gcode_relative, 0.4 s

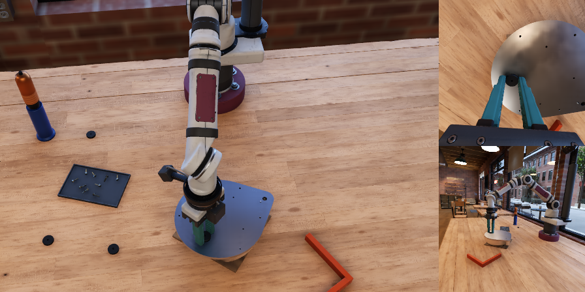R 488 -78 76, -1 0 -100, -70 71 1, 23. Camera 985 -111 954, -64 8 -77, 12 99 0

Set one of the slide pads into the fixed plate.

G91 G1 X-0.1 Y0.0 Z-0.4 A0.0 B0.0 C0.0 S37.7
